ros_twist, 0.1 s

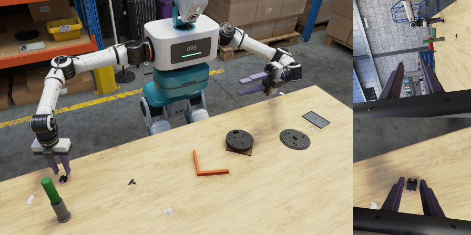R 330 -668 40, 0 0 -100, 42 91 0, 36. L 471 52 331, 0 -100 -1, 0 1 -100, 39. Base. Camera 1163 -539 927, -69 32 -65, 42 91 0

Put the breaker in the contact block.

right_twist: {linear: {x: 0.038, y: -0.008, z: -0.055}, angular: {x: -0.02, y: -0.07, z: -0.09}}
right_gripper: {position: 0.036}
left_twist: {linear: {x: 0.000, y: 0.000, z: 0.000}, angular: {x: 0.00, y: 0.00, z: 0.00}}
left_gripper: {position: 0.039}
cmd_vel: {linear: {x: 0.000, y: 0.000}, angular: {z: 0.00}}
